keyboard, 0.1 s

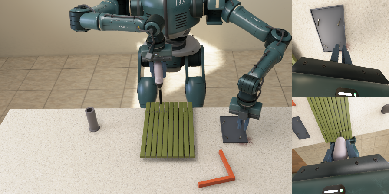R -14 741 1029, 0 100 0, -100 0 7, 34. L 299 931 905, 0 100 1, 91 0 -41, 11. Base. Camera 988, -5 64 77, 100 9 0

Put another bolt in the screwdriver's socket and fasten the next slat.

R> x33
